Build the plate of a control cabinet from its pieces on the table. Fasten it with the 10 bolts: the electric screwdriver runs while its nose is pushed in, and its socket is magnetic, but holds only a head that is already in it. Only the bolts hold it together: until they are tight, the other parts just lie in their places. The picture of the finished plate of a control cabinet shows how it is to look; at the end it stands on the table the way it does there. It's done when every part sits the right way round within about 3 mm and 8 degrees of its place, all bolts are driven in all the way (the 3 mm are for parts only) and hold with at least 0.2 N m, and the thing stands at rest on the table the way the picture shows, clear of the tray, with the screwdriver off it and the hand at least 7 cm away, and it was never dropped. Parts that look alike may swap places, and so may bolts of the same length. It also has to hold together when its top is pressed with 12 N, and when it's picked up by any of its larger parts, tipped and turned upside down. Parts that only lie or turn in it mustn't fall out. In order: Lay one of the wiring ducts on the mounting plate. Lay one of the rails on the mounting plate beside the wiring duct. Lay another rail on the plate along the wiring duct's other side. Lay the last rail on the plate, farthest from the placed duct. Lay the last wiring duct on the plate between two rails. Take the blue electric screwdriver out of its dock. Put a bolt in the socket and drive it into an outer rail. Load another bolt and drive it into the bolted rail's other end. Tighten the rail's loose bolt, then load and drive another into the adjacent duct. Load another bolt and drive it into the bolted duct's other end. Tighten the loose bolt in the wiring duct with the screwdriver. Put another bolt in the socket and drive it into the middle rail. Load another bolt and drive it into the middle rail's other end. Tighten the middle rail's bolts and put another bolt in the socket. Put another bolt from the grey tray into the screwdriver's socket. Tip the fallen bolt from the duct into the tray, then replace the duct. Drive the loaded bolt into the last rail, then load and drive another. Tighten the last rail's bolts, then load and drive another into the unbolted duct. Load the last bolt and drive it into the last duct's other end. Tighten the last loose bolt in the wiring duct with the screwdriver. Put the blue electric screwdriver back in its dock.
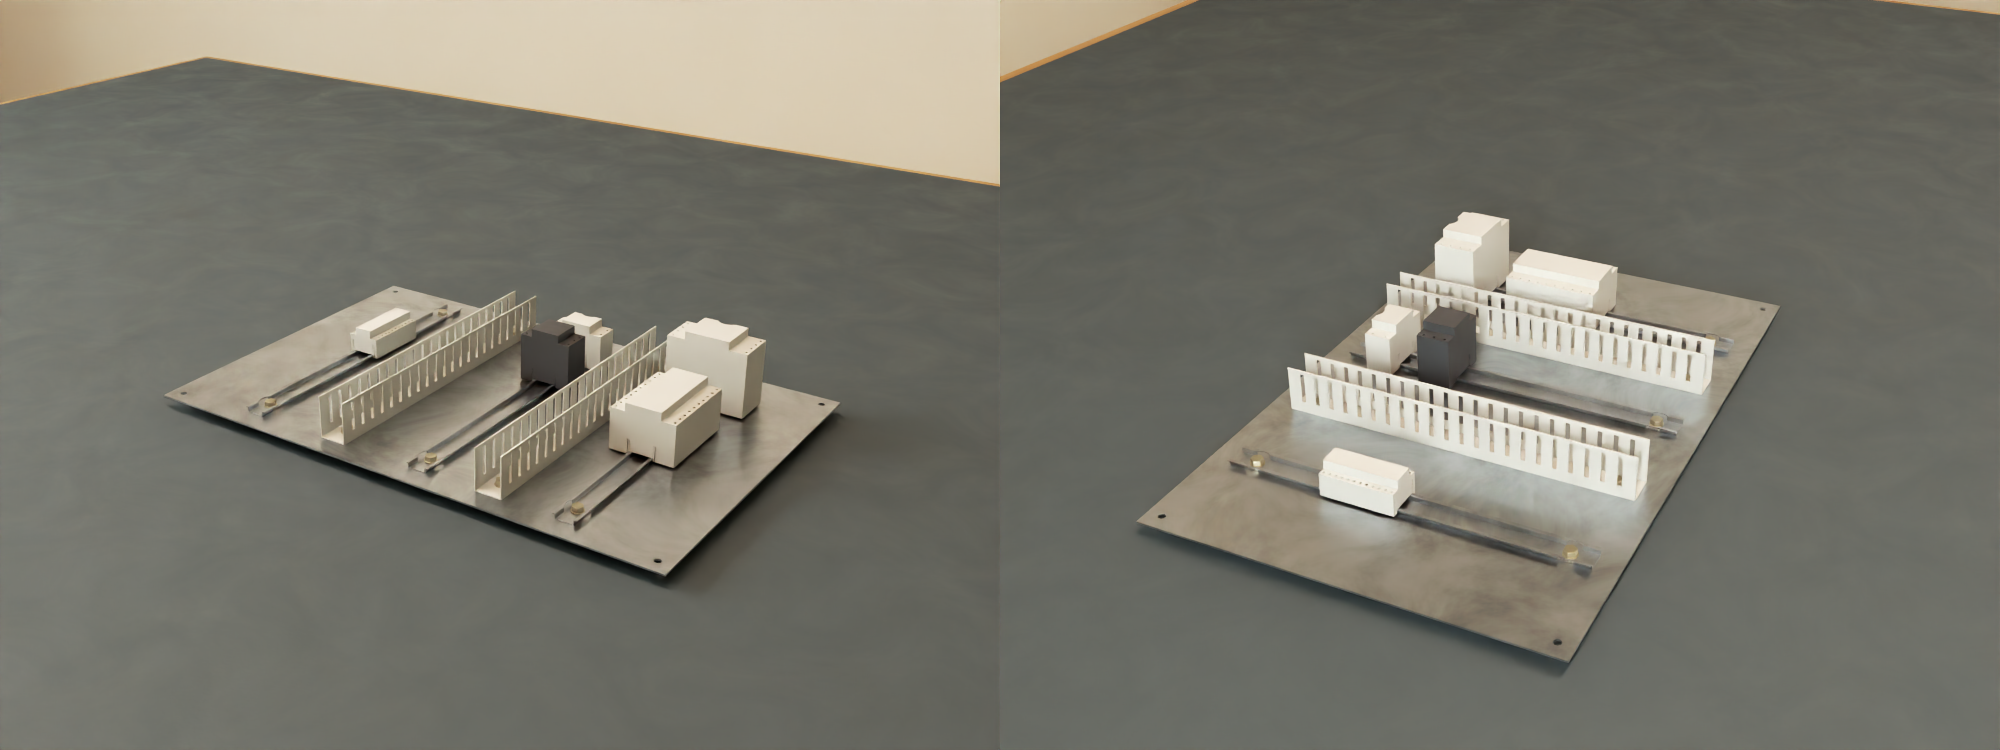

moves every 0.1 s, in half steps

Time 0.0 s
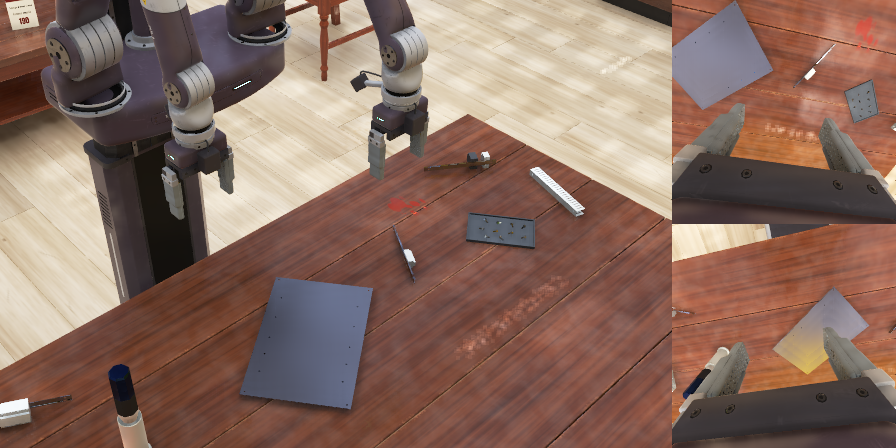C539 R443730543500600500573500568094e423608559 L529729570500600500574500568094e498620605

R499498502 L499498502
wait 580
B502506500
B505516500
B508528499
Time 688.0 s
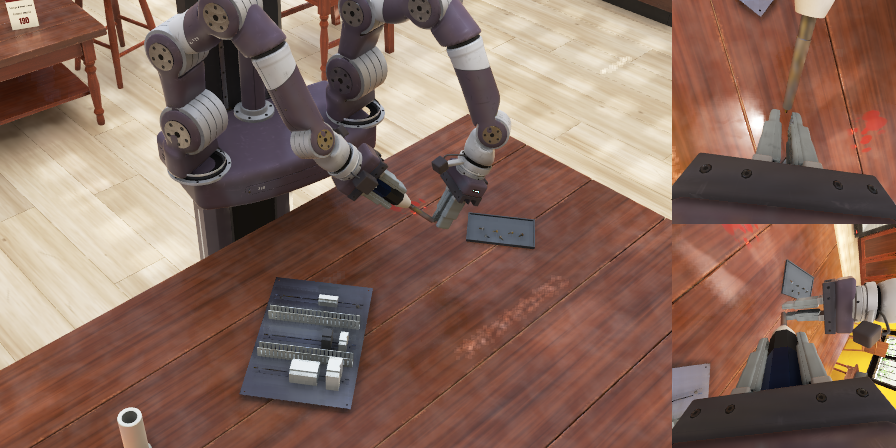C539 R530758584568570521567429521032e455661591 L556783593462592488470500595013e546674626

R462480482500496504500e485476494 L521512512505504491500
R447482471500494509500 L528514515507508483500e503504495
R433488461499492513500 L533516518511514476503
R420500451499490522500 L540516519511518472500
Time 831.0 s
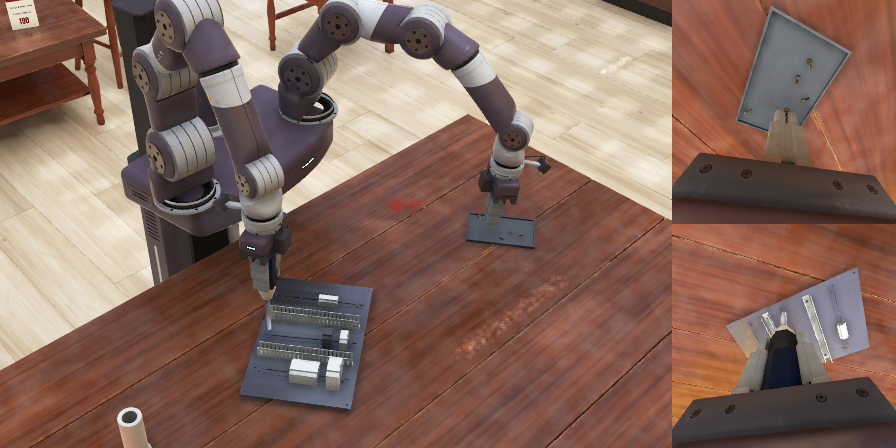C539 R470766531500600500537500593032e443653562 L586796611491600499507500400002e544692630

hold
hold
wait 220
R498494499 L496498498500494500500
R500492500 L493496496500488500500
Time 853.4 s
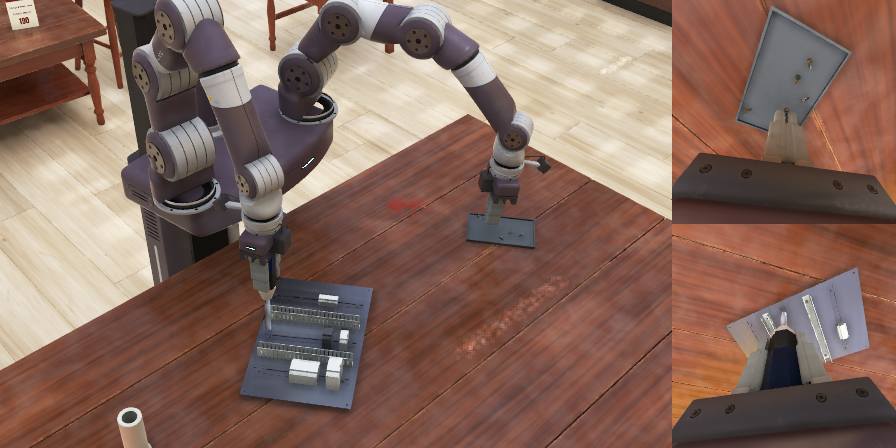C539 R470766531500600500537500593032e443653562 L586796611491600499509500400002e544692630

R499490502 L489496494499480502500
R497488501 L486494492499472502500
R497486501 L482494488501464503500
R499484502e499490502 L478494486500462504500
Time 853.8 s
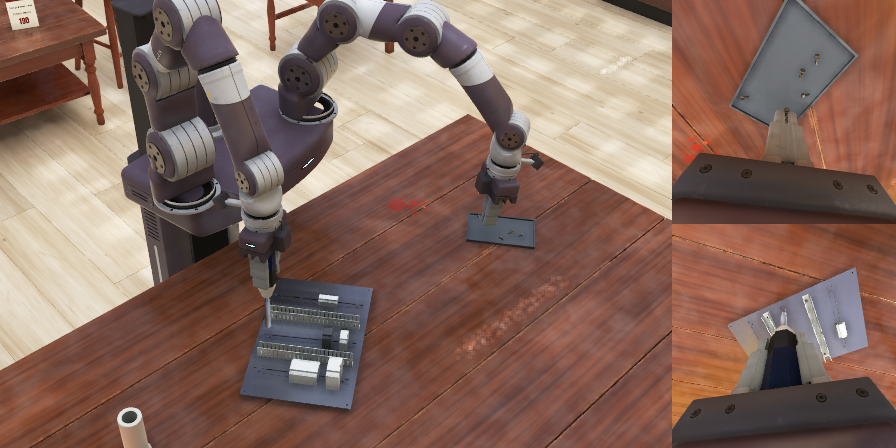C539 R470764531500600500537500593032e442652563 L584795610491600497525500403002e543690630

R501482503 L478494486500462504500
R504482502501500498500 L482492488500462504500
R504482505503502499500 L481494489502462505500
R506482506504502497500 L482492488502462505500
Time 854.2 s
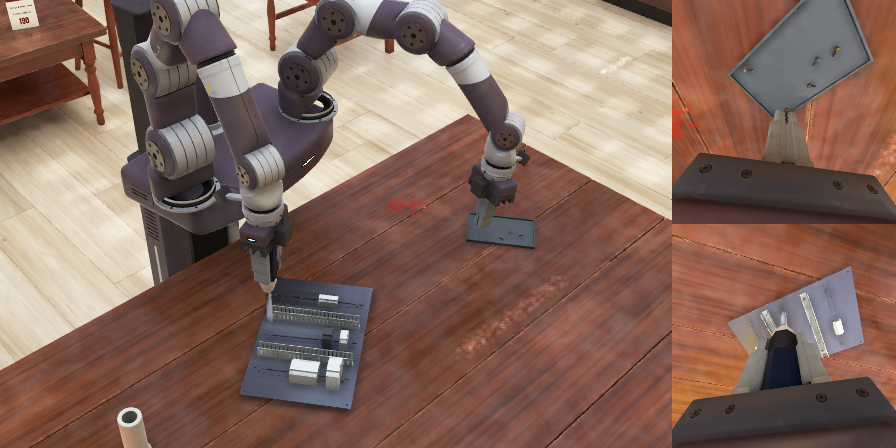C539 R471761531501600501538499592032e441650564 L580794607488599494554502416002e542688629

R508482507505502498500 L482492488502462505500
R510484508506504497500 L482494488502462505500
R510486508506504497500 L481494489502462505500
R511488508507506495500 L481494489502464505500
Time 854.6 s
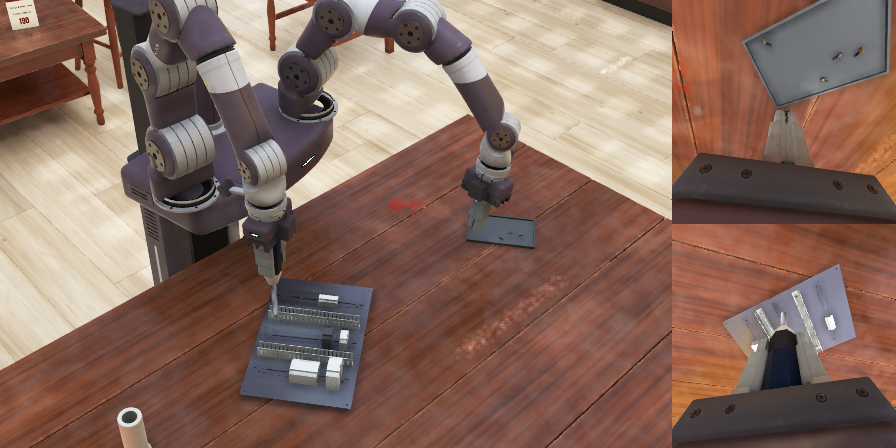C539 R473758532503600505540495591032e440650565 L576793604486599492575505435002e540687628

R515490510509506496500 L480492487502464505500
R517492511509506496500 L480492487503462506500
R518494512509506496500 L482492488503462506500
R518494512510506494500 L482494488503462506500
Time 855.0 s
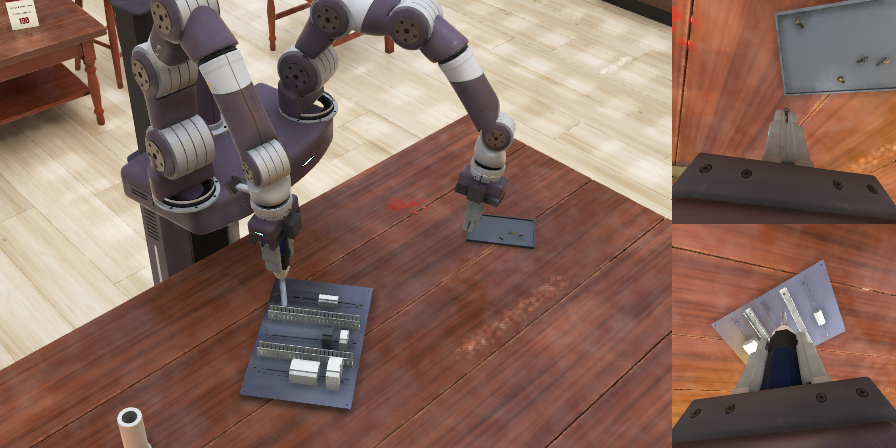C539 R477757535506599511544487589032e441650564 L572792601485598490590510458002e539685627

R517494514510508494500 L482494488503462506500
R517496514510508494500 L481494489502462508500
R519494515510506494500 L481492489502464508500
R521494516511506492500 L481492489503464506500
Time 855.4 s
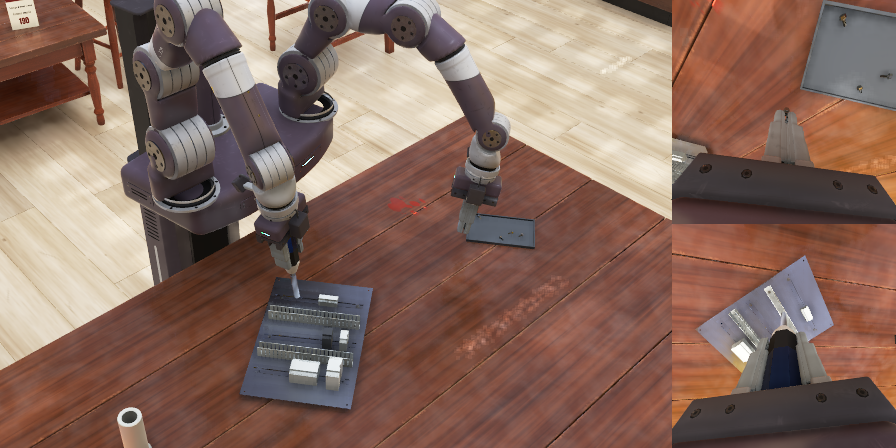C539 R481756537510598518548479585032e443650563 L568791598483598488598515485002e537684627

R520494513509508491500 L479492488505462507500e488498498
R518494512508508493500e507502492 L477494487504462509500
R517494514510506494500 L479494488504464509500
R520494513510506494500 L483494489505464507500
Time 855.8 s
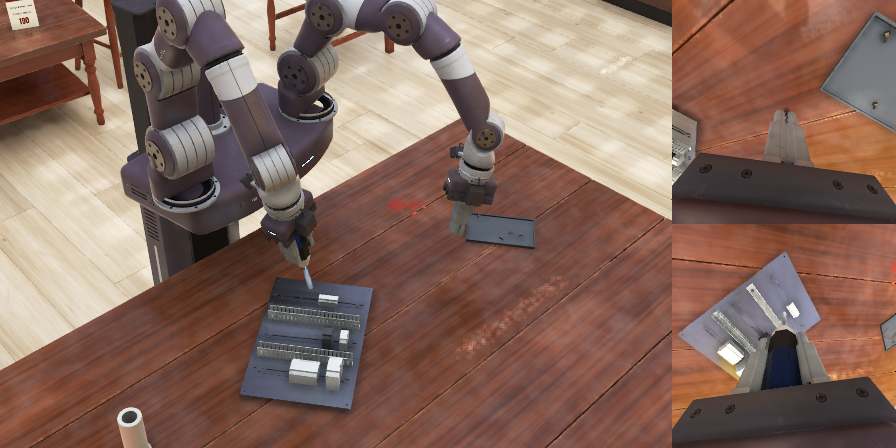C539 R485756540516596523551472581032e444650561 L565790596481597486597520509002e535682626

R520498513511508492500 L481496489505464507500
R518494512509508491500 L479492488504464509500
R517494514508508493500 L479494488504462509500
R517492514510506494500 L482494488504462509500
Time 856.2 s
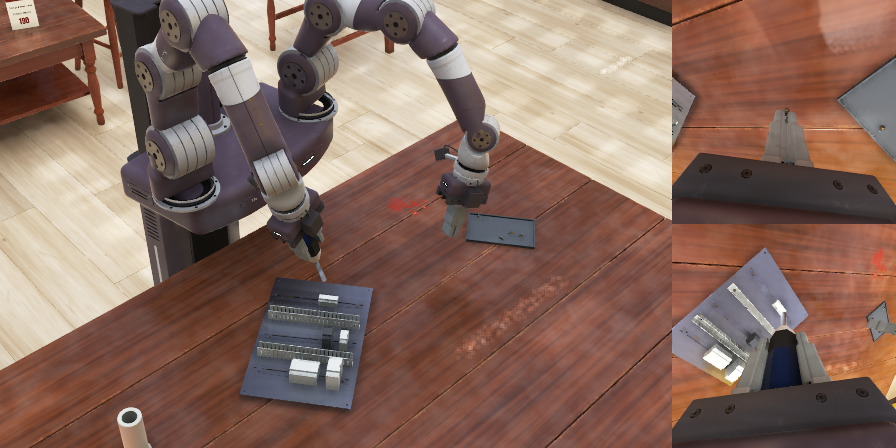C539 R490755543522593530554463576032e445651560 L560789593479596484588526539002e534681625

R520494513511506492500 L482494488507464508500
R520494513509508491500 L482494488507464508500
R520494513508508493500 L482494488506464510500
R517492514508508493500 L481492489506464510500
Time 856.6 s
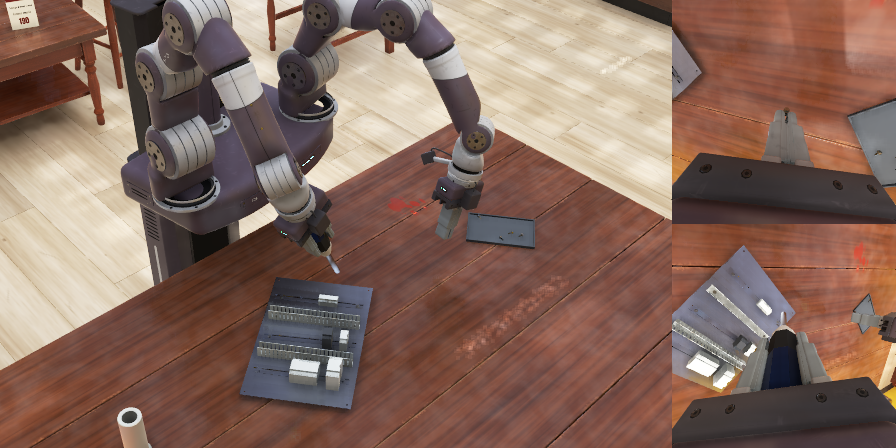C539 R495755545528589535556455570032e446652559 L557788590477596482572529563002e533680624

R517492514509508491500 L481492489506464510500e489498499
R517492514509508491500e505502496 L482492488506464510500
R518492512509508491500 L482492488506464510500
R519494511508508493500 L482492488507464508500
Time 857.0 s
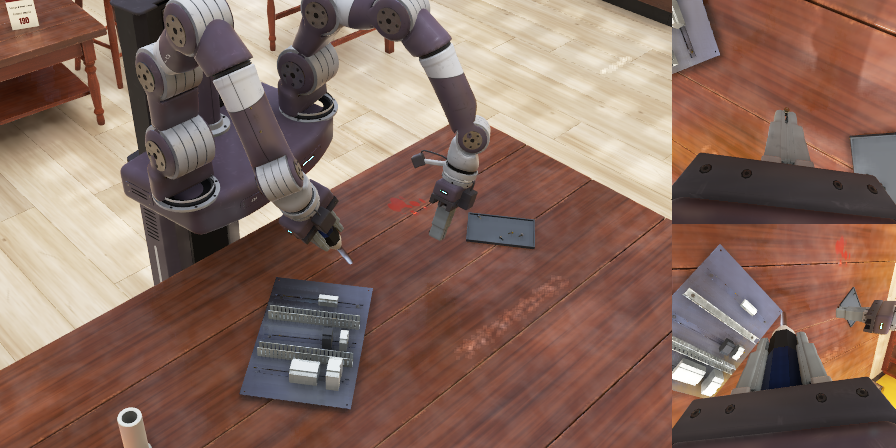C539 R499753548535585539557448564032e447652559 L553787587475595481551530581002e531678623

R518496512508508493500 L481496489508464511500
R518492512508508490500 L481492489508464511500
R518492512508508490500 L480492491508464511500e489498499
R518494512508508493500e506504497 L481492489509464509500
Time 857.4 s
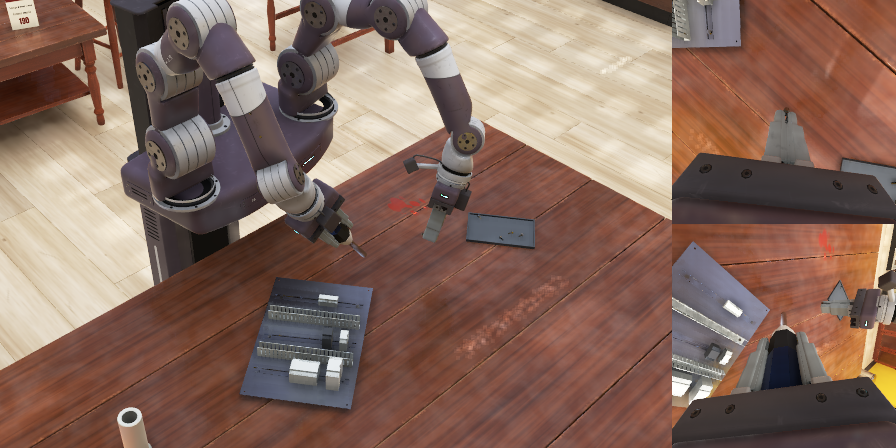C539 R503753550542581541557442558032e448654558 L550786585474594480528528592002e530677622

R519494511508508493500 L481492489508464511500
R519492511507508492500 L482492488508464511500
R519496511507508492500 L481494489508464511500
R518496510507506492500 L481492489508464511500
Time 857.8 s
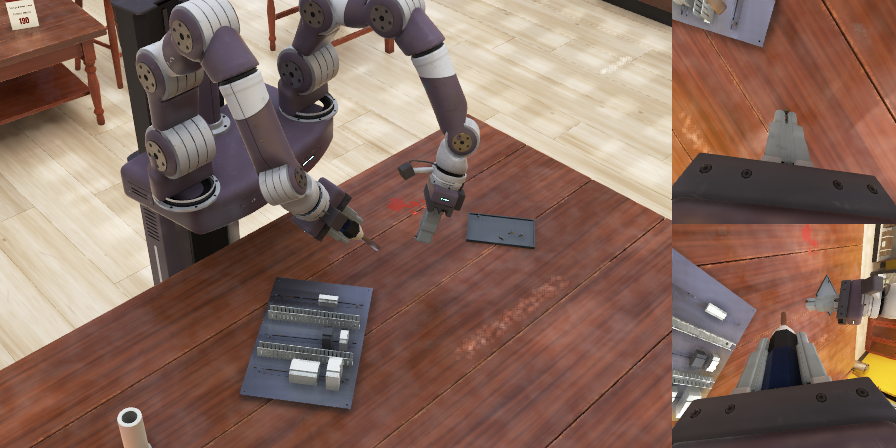C539 R509752553549576543557435550032e449654558 L545785582472593478497522597002e528676621

R517500511506506494500 L481494489508466511500
R517500511503506495500 L482496488509466512500
R514500512503504495500 L482494488509464512500
R510502510503504495500 L482494488510464510500
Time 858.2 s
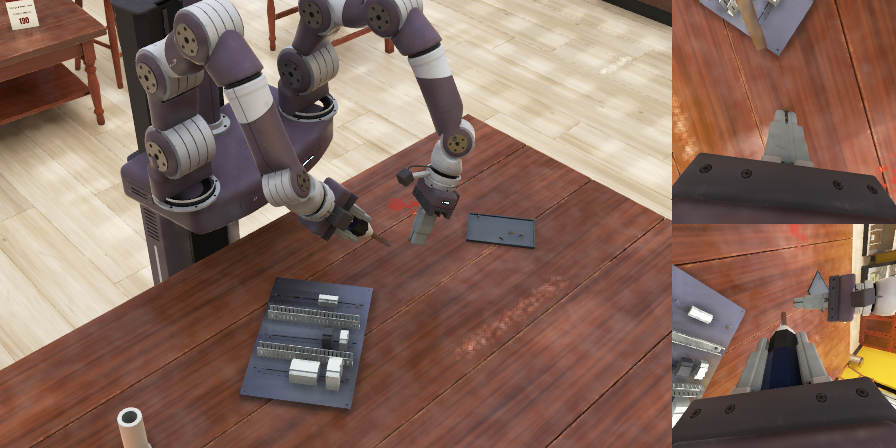C539 R512753555553573543556432546032e451655557 L542784579470593477470514594002e527675619

R509504509 L481494489509466509500
R509502509502502496500 L481494489508466511500
R507502508 L482492490508468511500
R505504507 L484494491508472511500
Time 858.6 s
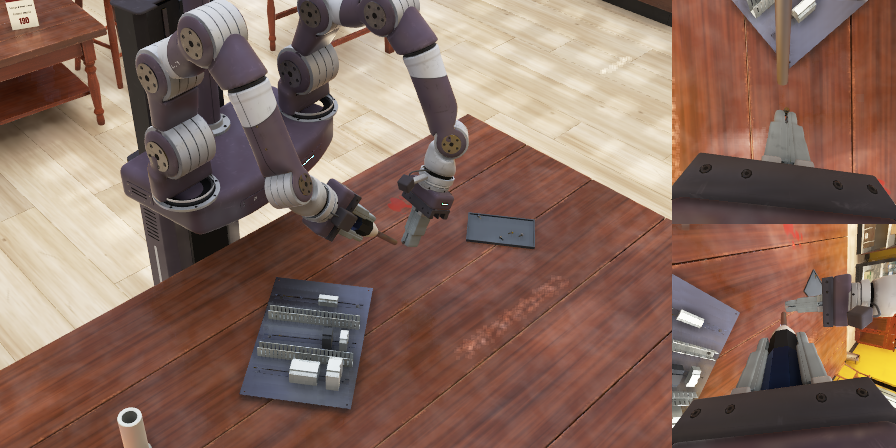C539 R515754556556571543556430544032e452657557 L538783577469592475447505585002e525674618

R504502505 L489494494505480507500
R503500504 L493496496503488504500
R501500503 L496498500502494501500
hold
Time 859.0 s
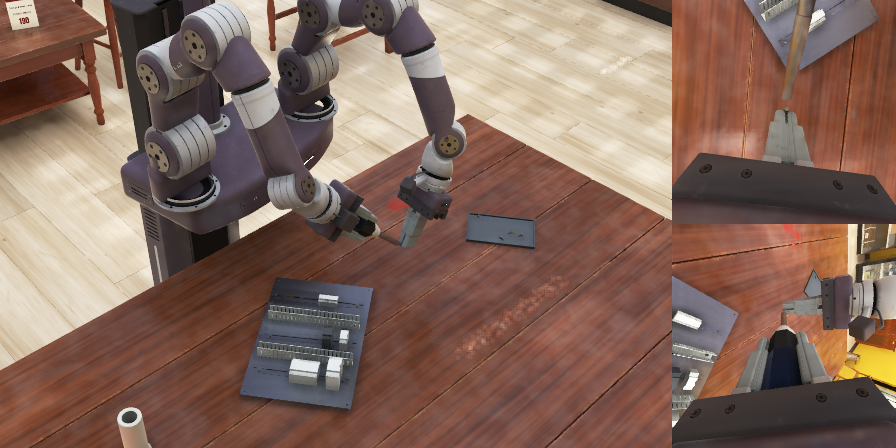C539 R516755557555571543556430544032e453657557 L537782576468591474438501579002e525674618

hold
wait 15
R499498502
R502498505
R501500510
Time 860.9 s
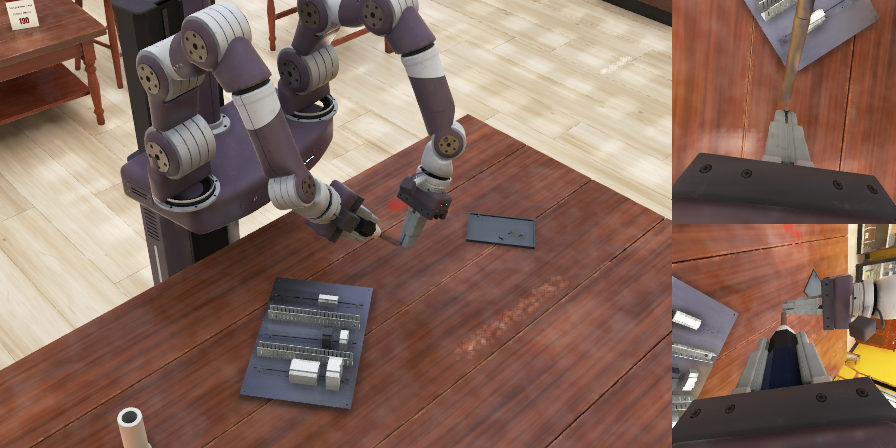C539 R516756557556571543556430544032e454657557 L536782576469591474438501578002e525674618

R502504513
R503504511
R502502508 L499496502
R500502504
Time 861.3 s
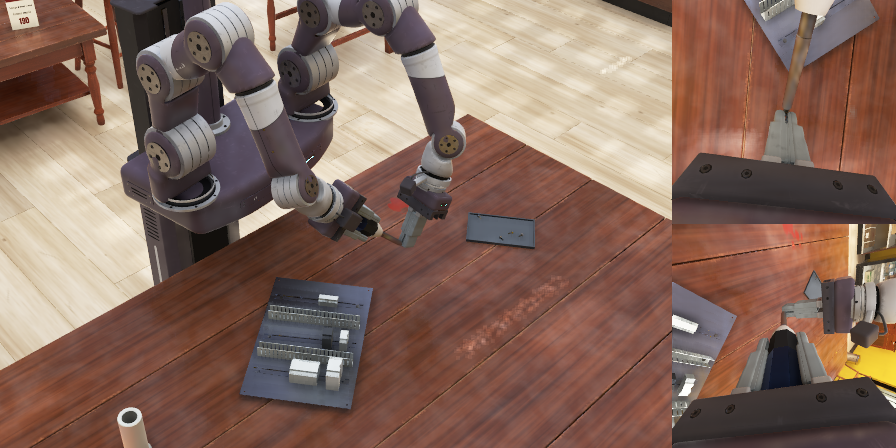C539 R517757559555571543556430544032e455658557 L536782576468591474438501578002e525673618

R499500502
hold
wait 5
R498496504
hold
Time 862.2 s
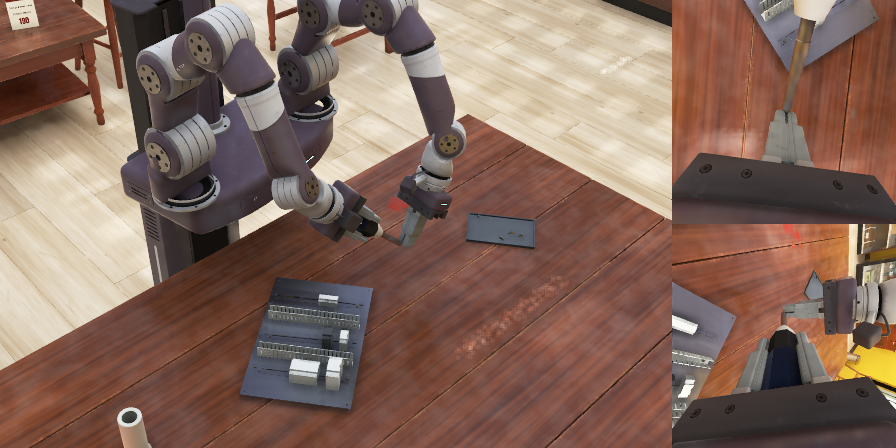C539 R517757560556571543556430544032e455658557 L537782576468591474438500578002e525673618

R500498504
R502500505
R502502505
R502502505
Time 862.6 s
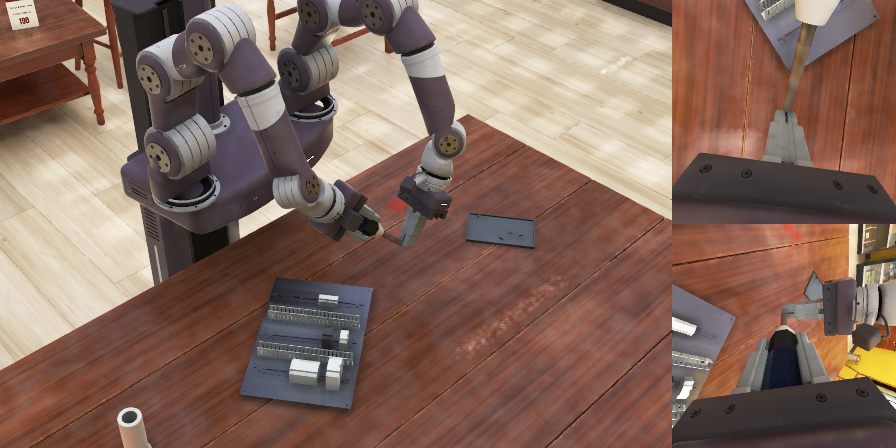C539 R517758560556571543556430544032e455658558 L537782576469592475438501578002e525673618

R503504506
R505506507
hold
R502502505
